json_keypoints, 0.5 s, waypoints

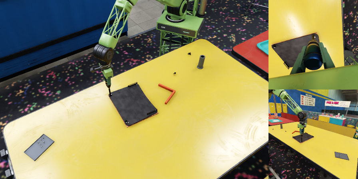R 987 -152 907, 0 0 -100, -62 -79 0, 36. Base. Camera 1854 472 1971, -61 -31 -73, -42 91 -3
{"arm": {"points": [987.7, -151.8, 1027.4, 1004.5, -130.2, 907.3, 970.3, -173.9, 907.5]}, "base": [0.0, 0.0, 0.000]}

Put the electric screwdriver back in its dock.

{"arm": {"points": [986.8, -152.4, 1028.9, 993.5, -145.2, 908.8, 981.2, -161.0, 908.9]}, "base": [-0.1, 0.1, 0.000]}
